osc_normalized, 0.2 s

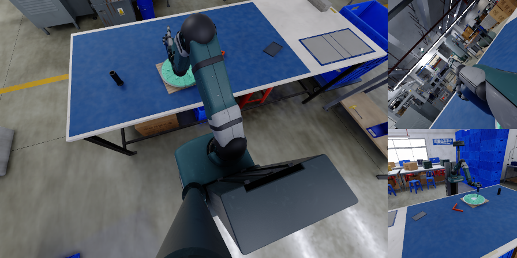R 768 99 229, 74 67 7, 67 -74 -2, 0, tips 65 95 80, 22 46 78, 5 45 78. Base. Camera -7 155 733, 34 -12 -93, -33 -95 0

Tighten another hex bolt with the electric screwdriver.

[0.002, 0.000, 0.026, 0.000, 0.000, 0.000, 1.00, 0.000, 0.000, 0.000, 0.000, 0.000, 0.000, 0.000, 0.000, 0.000, 0.000, 0.000, 0.000]
